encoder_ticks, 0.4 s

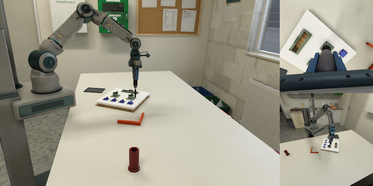R joints -15 45 -41 94 35 54 -22, 599 -119 184, 1 0 -100, -28 -96 0, 34. Torso joints 546. Base. Camera -253 -1186 569, 60 72 -34, 77 -64 2
1875,2561,1583,3114,2445,2662,1797,34,546,0,0,2048

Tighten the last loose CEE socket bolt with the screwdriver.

1877,2564,1586,3116,2448,2656,1795,24,546,0,0,2048
